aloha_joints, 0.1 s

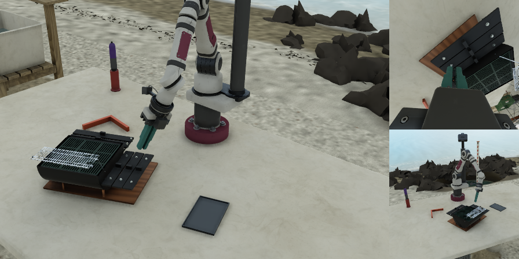R joints -21 24 115 -49 50 -38, 379 42 135, 19 -35 -92, 93 -24 29, 7. Camera 1178 902 839, -68 -55 -49, -64 77 1
[-0.367, 0.426, 2.010, -0.856, 0.874, -0.659, 0.08]

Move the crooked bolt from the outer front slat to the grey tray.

[-0.512, 0.446, 2.016, -0.918, 0.853, -0.774, 0.09]
